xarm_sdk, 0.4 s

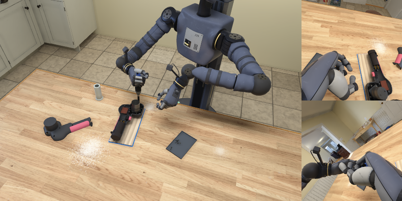R 511 50 254, -50 86 -6, 86 50 7, 0, tips 35 65 102, 20 40 67, 6 37 69, -9 31 65, -21 29 64. L 556 147 186, 27 -65 -71, -72 -63 29, 4, tips 18 -33 106, 18 -61 108, 6 -43 74, -10 -40 66, -21 -39 60. Base. Camera 1151 725 1016, -49 -52 -70, -73 69 0
right.set_servo_cartesian([511.2, 50.0, 253.6, 133.3, -84.7, 166.8])
right.set_gripper_position(0)
right.move_thumb(34.9, 65.2, 101.8)
right.move_index(20.3, 39.6, 67.0)
right.move_middle(5.5, 37.2, 68.7)
right.move_ring(-8.9, 30.6, 65.0)
right.move_little(-21.5, 29.2, 64.1)
left.set_servo_cartesian([555.8, 147.4, 186.3, 157.6, -39.7, -34.3])
left.set_gripper_position(34)
left.move_thumb(17.9, -33.3, 106.4)
left.move_index(18.2, -61.1, 107.9)
left.move_middle(6.0, -43.2, 73.9)
left.move_ring(-9.9, -40.3, 66.0)
left.move_little(-21.1, -38.9, 59.8)
base.move(0.0, 0.0, 0.0)

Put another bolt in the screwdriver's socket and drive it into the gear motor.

right.set_servo_cartesian([513.0, 51.4, 254.5, 136.1, -84.6, 163.9])
right.move_thumb(33.2, 68.2, 100.0)
right.move_index(19.7, 45.7, 53.9)
right.move_middle(5.5, 44.2, 51.7)
right.move_ring(-10.3, 42.5, 55.5)
right.move_little(-21.8, 39.5, 49.4)
left.set_servo_cartesian([555.6, 147.5, 186.4, 157.6, -39.7, -34.3])
left.set_gripper_position(36)
left.move_thumb(17.9, -33.4, 106.4)
left.move_index(18.2, -61.1, 107.8)
left.move_middle(5.8, -43.5, 73.6)
left.move_ring(-10.0, -40.4, 66.1)
left.move_little(-20.9, -38.8, 59.8)
base.move(-0.2, 0.0, 0.0)
